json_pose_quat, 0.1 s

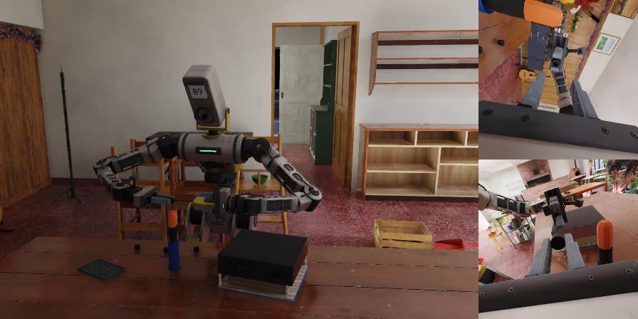R 384 -65 230, 0 100 -7, 100 -1 -5, 23. L 386 55 235, 0 -100 0, 0 0 100, 42. Base. Camera 1738 593 702, -94 -26 -21, -27 96 -1
{"right": {"position": [0.384, -0.065, 0.230], "rotation": [0.494, -0.531, -0.502, -0.470], "gripper": 0.023}, "left": {"position": [0.386, 0.055, 0.235], "rotation": [0.707, 0.707, 0.000, 0.001], "gripper": 0.042}, "base": [0.000, 0.000, 0.000]}

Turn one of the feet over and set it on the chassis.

{"right": {"position": [0.385, -0.033, 0.239], "rotation": [0.500, -0.501, -0.498, -0.501], "gripper": 0.017}, "left": {"position": [0.385, 0.033, 0.235], "rotation": [0.706, 0.708, -0.001, 0.001]}}
